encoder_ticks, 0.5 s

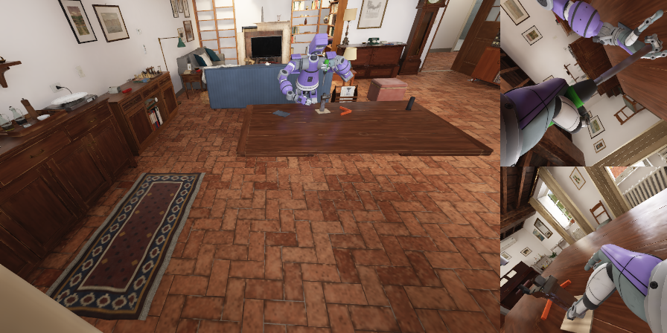R joints 115 33 -114 53 21 44 146, 676 -72 874, -19 94 -27, 98 19 -1, 58, tips 15 -5 124, 14 92 124, 6 44 74, -10 40 67. L joints 105 23 -39 89 71 -48 -94, 697 -5 1151, 96 -26 -10, 27 96 7, 0, tips 14 -39 123, 18 -47 124, 6 -40 76, -10 -38 73. Torso joints 323. Base. Camera 2652 -482 1571, -80 -9 -59, -7 100 -5
3359,2422,755,2656,2289,2543,3706,58,15,-5,124,14,92,124,6,44,74,-10,40,67,3238,2307,1607,3057,2855,1499,982,0,14,-39,123,18,-47,124,6,-40,76,-10,-38,73,323,0,0,2048

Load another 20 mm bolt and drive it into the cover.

3433,2560,722,2930,2319,2203,3681,27,16,17,107,17,69,108,6,44,74,-10,40,66,3236,2308,1606,3057,2855,1499,984,0,23,-65,111,23,-23,111,6,-41,72,-10,-41,66,326,0,0,2048
